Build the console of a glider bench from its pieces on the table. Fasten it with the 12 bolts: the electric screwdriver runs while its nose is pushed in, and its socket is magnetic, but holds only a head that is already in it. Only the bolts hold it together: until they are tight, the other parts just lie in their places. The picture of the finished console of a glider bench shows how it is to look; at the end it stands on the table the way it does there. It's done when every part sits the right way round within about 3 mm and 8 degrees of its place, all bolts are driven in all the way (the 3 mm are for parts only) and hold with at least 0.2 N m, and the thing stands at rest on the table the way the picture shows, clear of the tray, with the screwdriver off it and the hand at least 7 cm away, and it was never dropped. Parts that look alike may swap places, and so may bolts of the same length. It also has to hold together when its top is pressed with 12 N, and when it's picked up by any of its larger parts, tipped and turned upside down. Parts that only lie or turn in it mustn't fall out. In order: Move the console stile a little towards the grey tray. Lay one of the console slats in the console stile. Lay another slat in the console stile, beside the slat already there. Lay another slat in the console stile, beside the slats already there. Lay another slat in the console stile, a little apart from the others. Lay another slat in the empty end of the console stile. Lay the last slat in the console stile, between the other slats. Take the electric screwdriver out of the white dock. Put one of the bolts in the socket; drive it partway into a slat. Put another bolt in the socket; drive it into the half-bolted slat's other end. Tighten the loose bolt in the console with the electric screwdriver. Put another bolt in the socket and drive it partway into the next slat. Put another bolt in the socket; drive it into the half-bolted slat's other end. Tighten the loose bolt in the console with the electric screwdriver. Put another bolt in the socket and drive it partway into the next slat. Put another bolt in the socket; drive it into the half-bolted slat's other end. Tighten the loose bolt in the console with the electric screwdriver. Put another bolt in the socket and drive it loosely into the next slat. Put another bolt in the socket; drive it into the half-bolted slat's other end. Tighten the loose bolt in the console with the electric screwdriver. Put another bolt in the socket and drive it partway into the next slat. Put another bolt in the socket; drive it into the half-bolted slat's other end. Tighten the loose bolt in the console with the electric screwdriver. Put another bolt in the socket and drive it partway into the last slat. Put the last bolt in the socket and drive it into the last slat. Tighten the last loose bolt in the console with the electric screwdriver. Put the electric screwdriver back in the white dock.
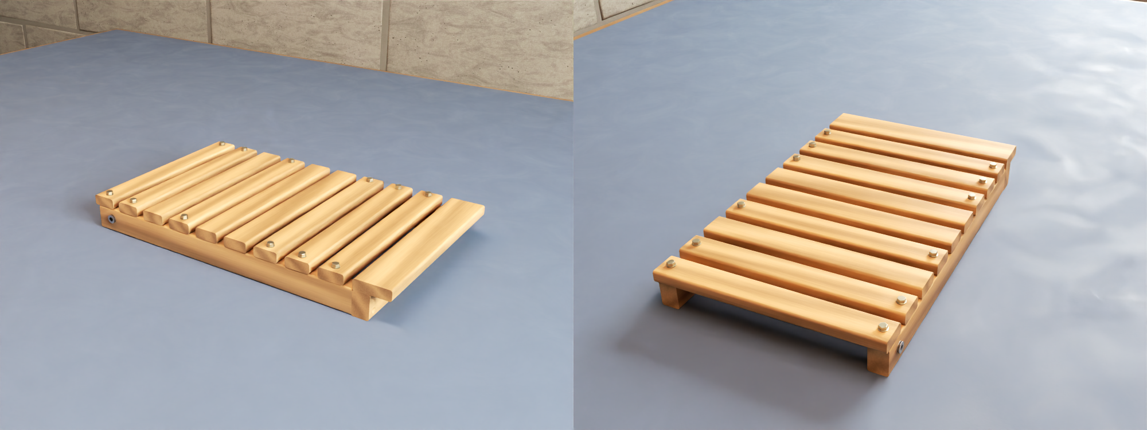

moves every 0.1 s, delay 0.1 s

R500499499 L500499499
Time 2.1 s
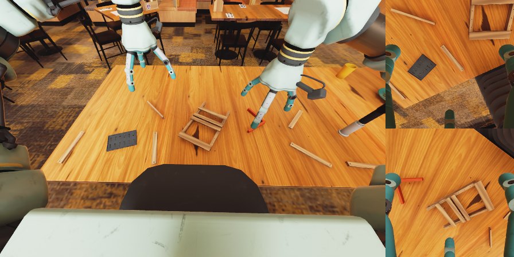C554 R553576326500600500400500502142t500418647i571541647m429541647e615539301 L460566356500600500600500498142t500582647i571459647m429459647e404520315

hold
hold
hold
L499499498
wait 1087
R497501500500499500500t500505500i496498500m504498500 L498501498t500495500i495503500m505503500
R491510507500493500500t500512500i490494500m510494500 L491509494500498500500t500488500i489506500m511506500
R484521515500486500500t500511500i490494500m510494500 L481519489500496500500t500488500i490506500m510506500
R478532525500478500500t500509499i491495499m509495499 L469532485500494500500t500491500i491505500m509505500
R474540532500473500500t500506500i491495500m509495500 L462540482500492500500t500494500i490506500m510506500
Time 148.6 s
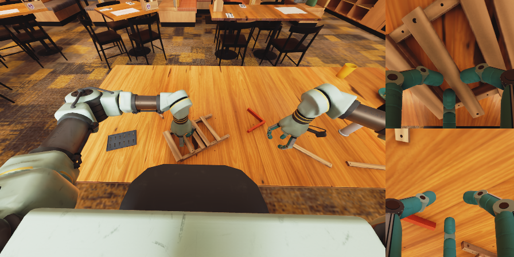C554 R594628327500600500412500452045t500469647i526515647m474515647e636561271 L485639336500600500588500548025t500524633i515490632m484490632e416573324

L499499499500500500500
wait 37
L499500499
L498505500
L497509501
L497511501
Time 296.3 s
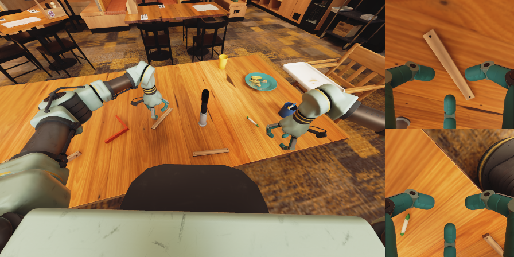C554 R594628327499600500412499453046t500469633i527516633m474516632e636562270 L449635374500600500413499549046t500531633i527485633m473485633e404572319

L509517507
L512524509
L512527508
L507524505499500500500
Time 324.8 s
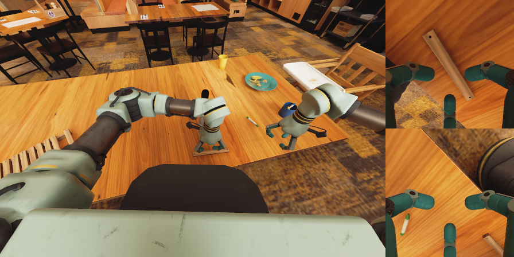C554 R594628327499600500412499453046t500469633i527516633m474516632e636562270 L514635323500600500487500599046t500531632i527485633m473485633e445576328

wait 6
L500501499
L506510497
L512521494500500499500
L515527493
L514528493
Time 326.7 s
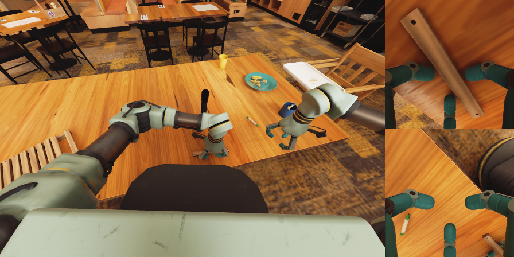C554 R594628327499600500412499453046t500469633i527516633m474516632e636562270 L520650321500600500487500599046t500531632i527485633m473485633e450586324

hold
Lt500493500i493504500m508504500
Lt500490500i489506500m510506500
Lt500494500m509505500
Lt500496500i495503500
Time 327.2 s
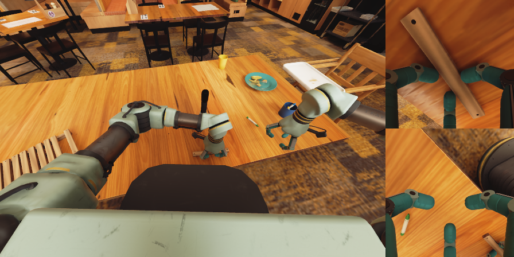C554 R594628327499600500412499453046t500469633i527516633m474516632e636562270 L520650321500600500487500599029t500524633i519489633m481489633e450586324

Lt500501499i500501499m501501499
Lt500498498i498502497m503503497
Li497503497
Lt500496499m503503498
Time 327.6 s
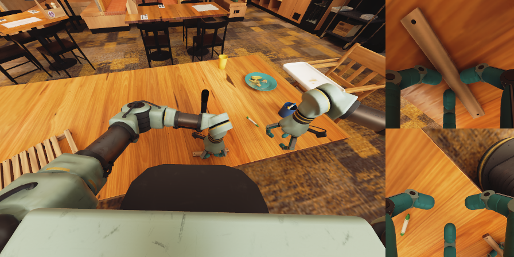C554 R594628327499600500412499453046t500469633i527516633m474516632e636562270 L520650321500600500487500599027t500524632i517489632m483490632e450586324

hold
Lm502504499
L499496500i499504500
L499491500m501504499
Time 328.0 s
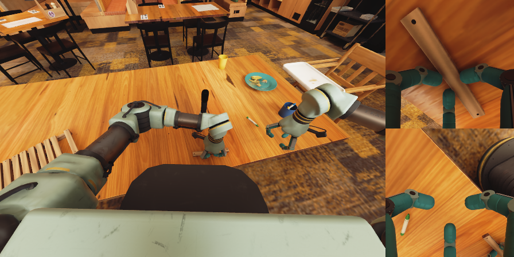C554 R594628327499600500412499453046t500469633i527516633m474516632e636562270 L520650321500600500487500599025t500524633i516490632m484490632e450586324

L499483501t500496498i499504499
L498475500
L498468500
L499465499i500503499m500504499
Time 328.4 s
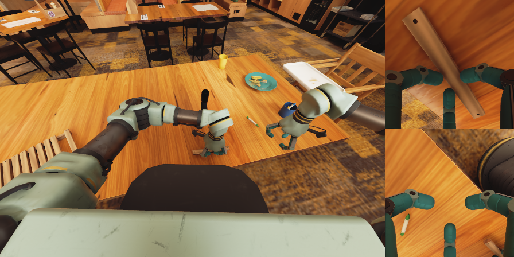C554 R594628327499600500412499453046t500469633i527516633m474516632e636562270 L520643321500600500487500599025t500524633i516490632m484490632e450581326

L500469499
L500480499
hold
hold
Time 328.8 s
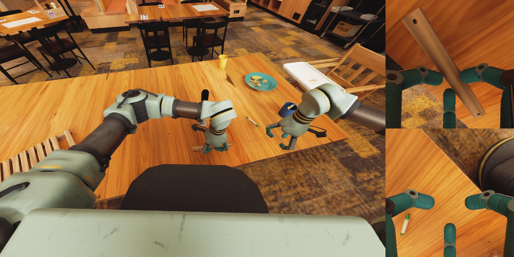C554 R594628327499600500412499453046t500469633i527516633m474516632e636562270 L520636321500600500487500599025t500525633i516490632m484490632e450576327

Lt500495497
hold
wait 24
L496499499
L488499499500501500500
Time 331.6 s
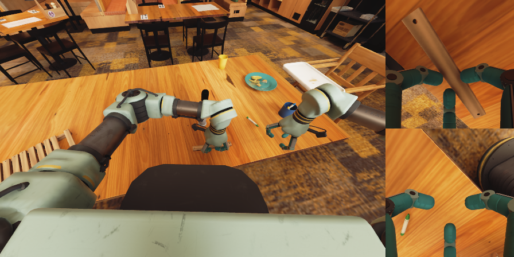C554 R594628327499600500412499453046t500469633i527516633m474516632e636562270 L520636321500600500487500599025t500525633i516490632m484490632e450576327

L475500500500503500500
L458500501500506500500e460502500
L444501502500508500500
L435501502500509500500
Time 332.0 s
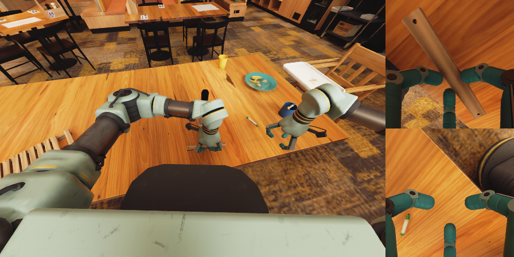C554 R594628327499600500412499453046t500469633i527516633m474516632e636562270 L508636322500600500492500600025t500525633i516490632m484490632e438576327

L432501501500510500500
L432501501500510500500
L432501500500510500500
L432502499500510500500
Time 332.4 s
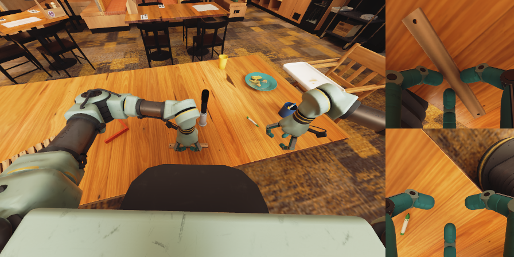C554 R594628327499600500412499453046t500469633i527516633m474516632e636562270 L484637322501600500505500600025t500524633i516490632m484490632e416574324

L431502499500510500500
L432502500500510500500
L433501502500510500500
L432500503500510501500
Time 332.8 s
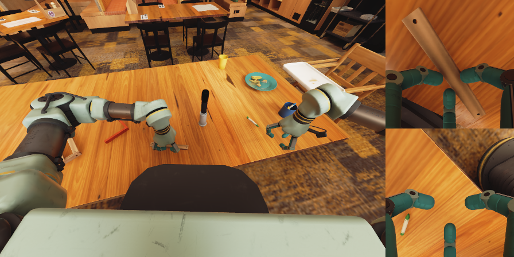C554 R594628327499600500412499453046t500469633i527516633m474516632e636562270 L464638323501600500515499599025t500524633i516490632m484490632e394571314

L430499503500510501500
L429500503500510501500
L430501502500510500500
L430502502500510500500
